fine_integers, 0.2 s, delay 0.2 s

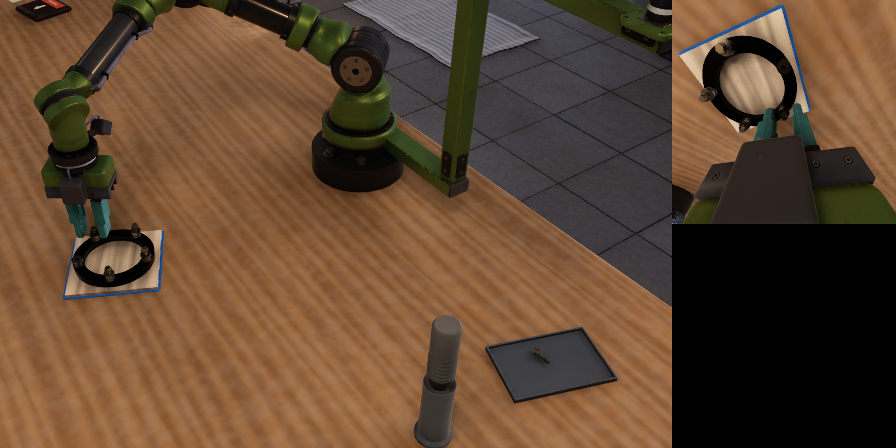R 480 -47 43, 1 -1 -100, 82 -58 1, 26. Camera 685 932 802, -44 -64 -63, -83 56 0
47989,-4736,4343,27838,14394,56,2567

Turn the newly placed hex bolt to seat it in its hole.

47847,-4769,4501,27844,14397,54,867
